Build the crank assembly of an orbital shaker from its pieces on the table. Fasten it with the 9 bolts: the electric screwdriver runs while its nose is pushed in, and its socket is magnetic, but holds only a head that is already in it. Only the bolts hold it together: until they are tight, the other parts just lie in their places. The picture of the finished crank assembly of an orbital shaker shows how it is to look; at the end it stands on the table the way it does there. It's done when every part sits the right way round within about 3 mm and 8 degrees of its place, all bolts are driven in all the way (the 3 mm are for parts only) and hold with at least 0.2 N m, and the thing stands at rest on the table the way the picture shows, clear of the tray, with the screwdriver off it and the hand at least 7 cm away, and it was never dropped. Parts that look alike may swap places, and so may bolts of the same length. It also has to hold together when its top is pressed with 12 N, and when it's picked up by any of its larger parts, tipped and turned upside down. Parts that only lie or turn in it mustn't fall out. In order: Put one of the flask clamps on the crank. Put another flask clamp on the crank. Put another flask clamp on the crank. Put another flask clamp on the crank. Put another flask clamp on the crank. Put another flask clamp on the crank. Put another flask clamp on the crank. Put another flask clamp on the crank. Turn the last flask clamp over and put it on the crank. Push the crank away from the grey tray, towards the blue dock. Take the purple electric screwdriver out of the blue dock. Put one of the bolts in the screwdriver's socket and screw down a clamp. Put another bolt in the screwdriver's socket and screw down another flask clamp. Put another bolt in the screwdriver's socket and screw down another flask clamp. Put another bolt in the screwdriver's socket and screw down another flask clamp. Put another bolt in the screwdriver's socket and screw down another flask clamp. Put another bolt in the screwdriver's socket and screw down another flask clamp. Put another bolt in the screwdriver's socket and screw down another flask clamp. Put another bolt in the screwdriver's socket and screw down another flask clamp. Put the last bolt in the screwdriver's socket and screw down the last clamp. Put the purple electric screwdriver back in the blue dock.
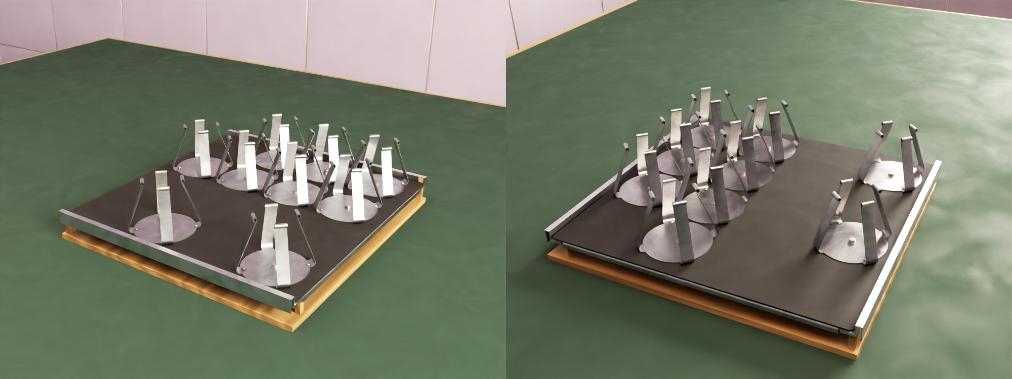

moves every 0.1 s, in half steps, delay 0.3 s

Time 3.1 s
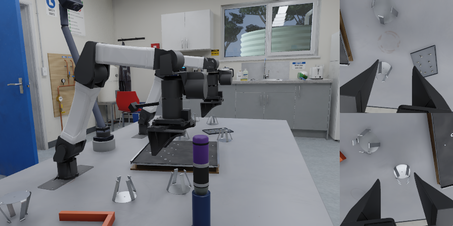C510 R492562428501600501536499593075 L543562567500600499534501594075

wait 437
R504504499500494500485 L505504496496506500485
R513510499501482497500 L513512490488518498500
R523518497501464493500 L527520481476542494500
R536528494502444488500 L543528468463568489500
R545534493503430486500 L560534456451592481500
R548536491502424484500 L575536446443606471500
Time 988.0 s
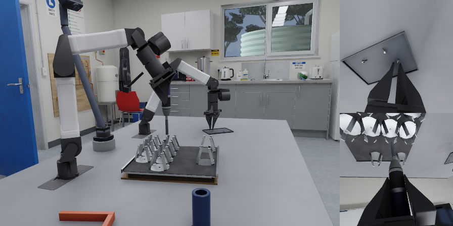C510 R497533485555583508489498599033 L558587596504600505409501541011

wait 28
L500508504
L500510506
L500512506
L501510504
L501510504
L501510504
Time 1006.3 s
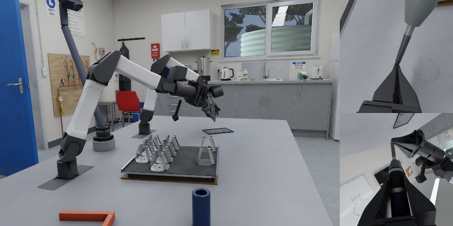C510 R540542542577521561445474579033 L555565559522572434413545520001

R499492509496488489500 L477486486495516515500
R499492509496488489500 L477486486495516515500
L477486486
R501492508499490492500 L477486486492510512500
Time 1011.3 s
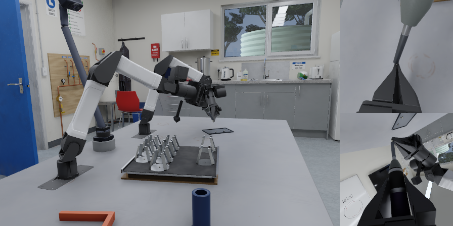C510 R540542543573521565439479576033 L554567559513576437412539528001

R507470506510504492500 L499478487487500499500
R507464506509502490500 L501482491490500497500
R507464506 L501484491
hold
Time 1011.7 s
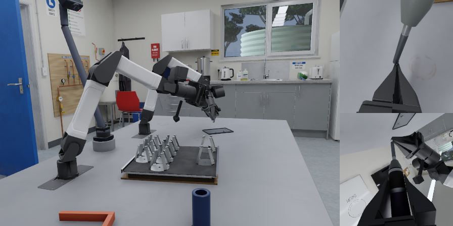C510 R540542543575521563441477578033 L554567559516575436412540525001

hold
hold
hold
R507466506509500490500
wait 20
L499488492
R507464506508500488500 L500490494494500500500
R507462506 L504494499
L507500501496500500500
L510504504
L511510506
L511508506
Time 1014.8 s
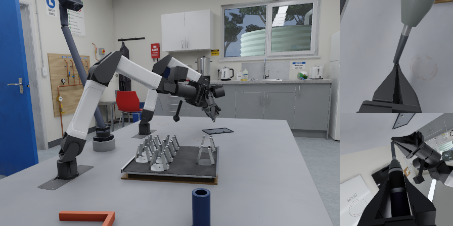C510 R540542543575521562442477578033 L555567559517575436412541525001

hold
hold
hold
L504498499
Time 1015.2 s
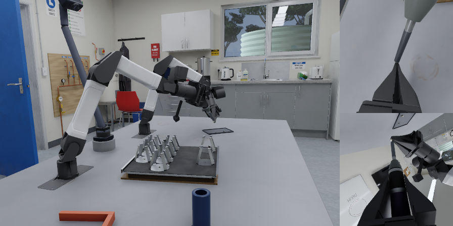C510 R540542543575520562442477578033 L556568561517575436412540524001

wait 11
L502496499
L500492500
L501488502
L498484501
L496484500
L491486495
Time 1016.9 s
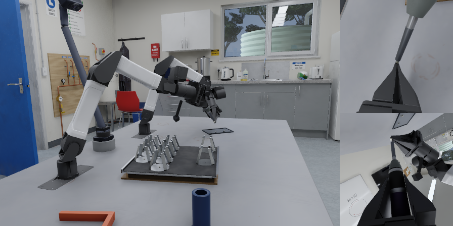C510 R540542543575520562442477578033 L556568561517574435412541524001

L491490493
hold
hold
hold
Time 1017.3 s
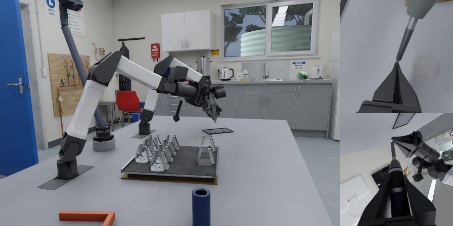C510 R540542543575520562442477578033 L556567561518574435412541524001

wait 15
L499494496
L498492494
L497488493
L496486491
R507464506 L496486491
R506468504509500490500 L494486491494500502500
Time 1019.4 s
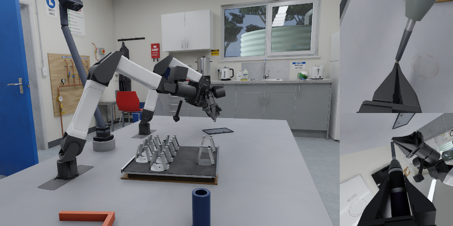C510 R540542543575520562442477578033 L556567561517574435412542524001

R504472505507500491500 L494484490493500503500
R503476503506500493500 L491482488491500504500
R501482504 L490478485489502504500
R499486503502496495500 L486474482488506507500
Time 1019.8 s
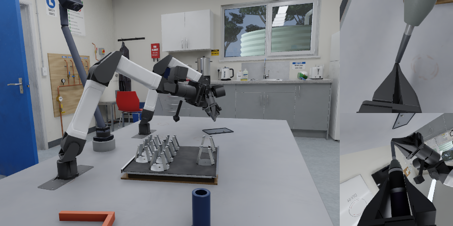C510 R540542543575520562442477578033 L555566560517574435413542525001

R499490503501494493500 L484474481488510509500
R500490504499492492500 L484474481490512513500
R498492505496490491500 L480478482493514514500
R498494505494488490500 L478480483493516516500
R498494505494488490500 L476482484493514516500
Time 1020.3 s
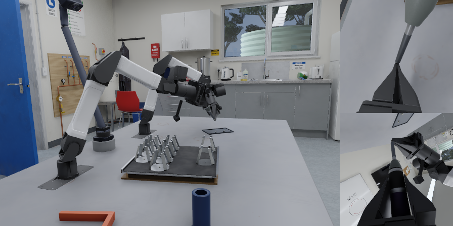C510 R540541542576519563441477578033 L556565559517574435413542525001

hold
R499492507 L475486486492508512500
R501484508501494491500 L482492492495506509500
R503476507504496490500 L486496497498504505500
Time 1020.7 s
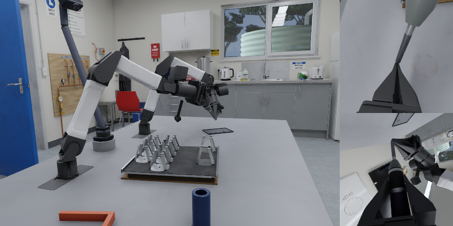C510 R540541542574518564438481576033 L556564559511577437413538531001

R505474507504496490500 L486498497
hold
hold
hold
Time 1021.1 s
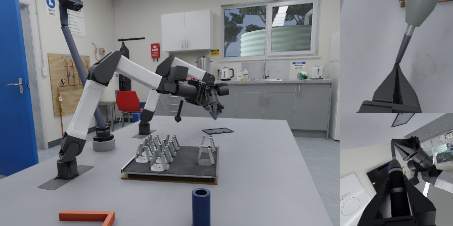C510 R540541542573518565437483576033 L556564559510578438413537532001

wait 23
R505478507
R504490505500498496500 L488490492493504505500
R503504501497498499500 L489488489490504506500
R502510499496500501500 L489486489
R501516497495500504500
R499518496495500504500 L489484489489502504500
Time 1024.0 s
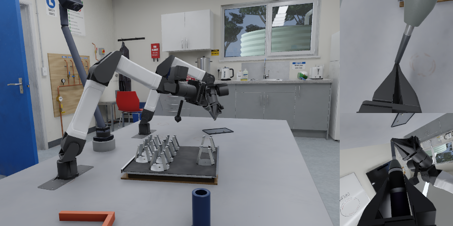C510 R540541542573518566437483575033 L556565560510578438413537533001

R500518496495500504500
R500508500498500501500 L489486489
R500498504501498497500
R500492506504500499500 L486484486486500503500
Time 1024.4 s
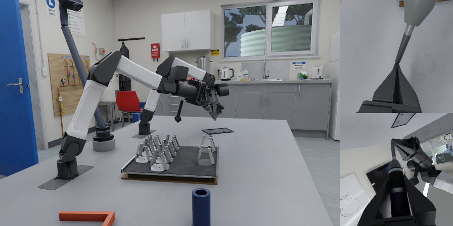C510 R540542542573520565437483576033 L556565560509578438413536533001

R501488508506502500500 L484480483481496501500
R501486508509506501500 L484478483478494498500
R505486507512508502500 L489476483477490496500
R507484506512512504500 L493474481474490495500
R508482503514512503500 L497474482476490494500
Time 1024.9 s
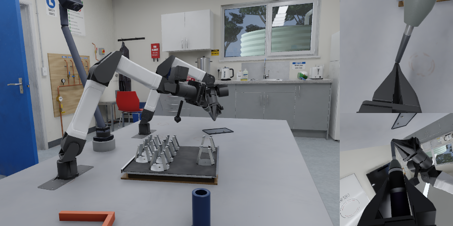C510 R540542543573520566437482575033 L555565560509578438413536532001

R508482503
R508480503 L497472482481496497500
R510472504510506494500 L499478487486498497500
R510464504511504489500 L501484493492498497500
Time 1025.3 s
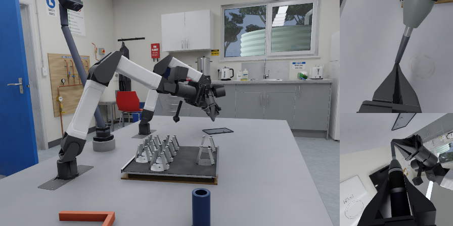C510 R539543543574521564440478577033 L554566560515575436412540526001

R510462504 L500488496
L500488494
hold
hold
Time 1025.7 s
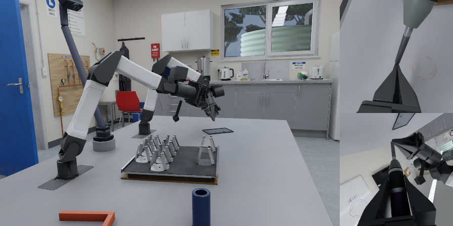C510 R540542543575521562442476578033 L554565560518574435412542523000

hold
hold
hold
hold
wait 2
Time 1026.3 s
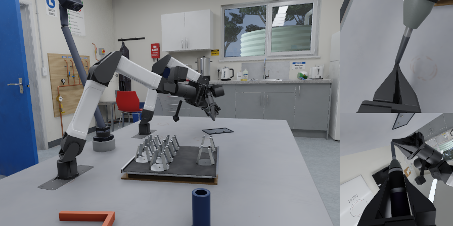C510 R540542543576521562442476578033 L555565560519573435412543523000

hold
hold
L498490494
hold
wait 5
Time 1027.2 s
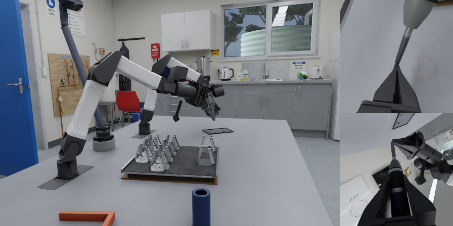C510 R540542543576521562443476578033 L555565560519573434412543523000

hold
hold
hold
hold
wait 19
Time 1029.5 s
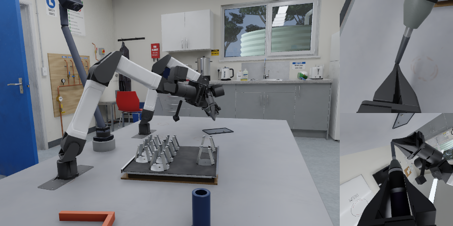C510 R540542543576521562443475578033 L555565560519573434413543522000

hold
hold
hold
hold
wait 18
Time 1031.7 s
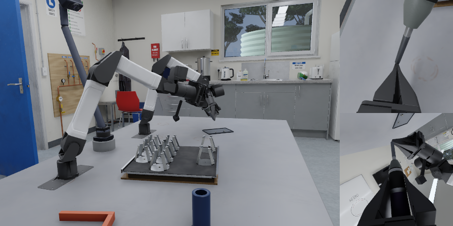C510 R540542543576521562443475578033 L555565560519573434413543522000

hold
hold
hold
hold
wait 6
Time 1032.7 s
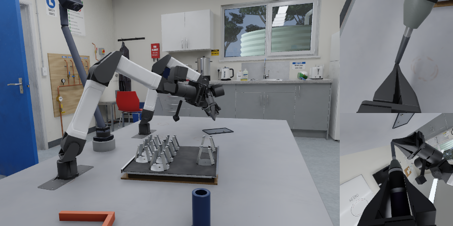C510 R540542543576521562443475578033 L555565560519573434413543522000

hold
hold
hold
hold
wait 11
